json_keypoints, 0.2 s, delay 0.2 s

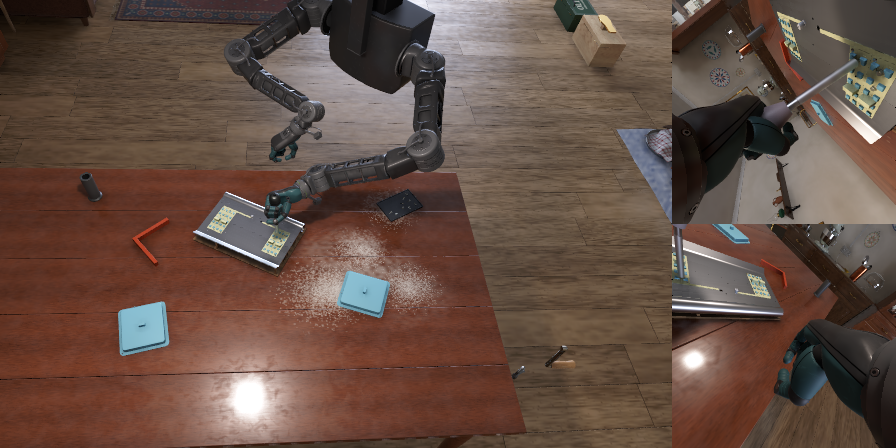R 437 -28 96, 0 0 -100, 87 -50 0, 3, tips 18 34 106, 18 61 108, 6 43 74, -10 40 66. L 705 179 169, 89 45 -8, -44 89 9, 0, tips 36 -63 103, 20 -35 71, 5 -34 71, -9 -31 65. Base. Camera 1339 851 1419, -49 -34 -80, -65 76 8
{"right": {"points": [437.6, -27.6, 216.0, 427.3, -22.0, 96.0, 447.3, -33.4, 96.0], "thumb": [17.6, 33.8, 106.3], "index": [18.3, 60.5, 107.9], "middle": [6.2, 43.2, 74.3], "ring": [-10.2, 40.0, 66.2]}, "left": {"points": [598.1, 124.9, 178.7, 700.5, 187.7, 170.0, 709.3, 169.8, 168.2], "thumb": [35.9, -62.7, 103.1], "index": [19.7, -34.9, 71.2], "middle": [5.4, -33.6, 70.7], "ring": [-8.8, -30.6, 65.2]}, "base": [0.0, 0.0, 0.000]}

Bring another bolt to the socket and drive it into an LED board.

{"right": {"points": [437.5, -27.8, 216.1, 427.3, -22.2, 96.1, 447.1, -33.5, 96.0], "thumb": [17.4, 34.3, 106.5], "index": [18.5, 59.8, 108.2], "middle": [6.2, 43.4, 74.2], "ring": [-10.2, 40.3, 65.7]}, "left": {"points": [598.3, 127.8, 177.9, 700.7, 190.4, 169.0, 709.5, 172.6, 167.3], "thumb": [34.8, -64.3, 101.9], "index": [21.4, -43.9, 57.2], "middle": [4.7, -46.4, 58.4], "ring": [-10.0, -43.4, 52.0]}}
